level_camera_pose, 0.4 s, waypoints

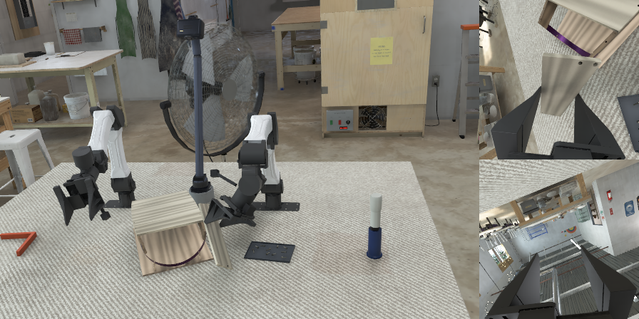R -531 649 1235, -1 17 -98, 98 -18 -4, 75. L -128 675 1210, -59 79 -17, 59 56 58, 61. Camera 852, -3 37 93, 100 8 0
R367662559499517402598482496075 L468669552441579483559556558061

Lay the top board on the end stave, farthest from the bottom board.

R390660555518509402583444510072 L467650562409541488538590520057
